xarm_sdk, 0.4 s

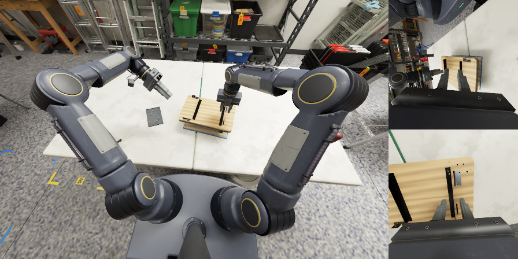R 523 -117 143, 1 -1 -100, -18 -98 1, 32. L 497 177 246, -29 -73 -61, 23 57 -79, 20. Base. Camera 42 7 694, 52 5 -85, 10 -100 0
right.set_servo_cartesian([522.8, -117.5, 143.2, 179.4, -0.6, -10.6])
right.set_gripper_position(249)
left.set_servo_cartesian([497.0, 176.9, 245.9, -127.9, 0.1, 158.0])
left.set_gripper_position(157)
base.move(0.0, 0.0, 0.0)

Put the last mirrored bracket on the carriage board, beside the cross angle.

right.set_servo_cartesian([522.7, -117.1, 154.5, 179.4, -0.5, -10.7])
left.set_servo_cartesian([497.3, 176.9, 245.8, -128.0, 0.2, 158.0])
